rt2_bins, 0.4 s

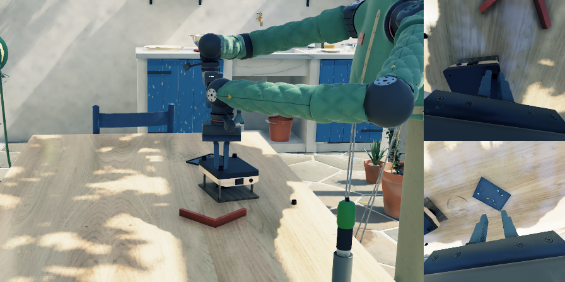R 671 -148 211, 0 0 -100, -4 -100 0, 29. L 694 304 113, -1 0 -100, 99 -10 -1, 14. Camera 951 1983 593, -13 -96 -24, -99 13 2

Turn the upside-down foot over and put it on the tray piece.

0 128 128 128 128 128 128 188 127 128 124 128 128 128 229
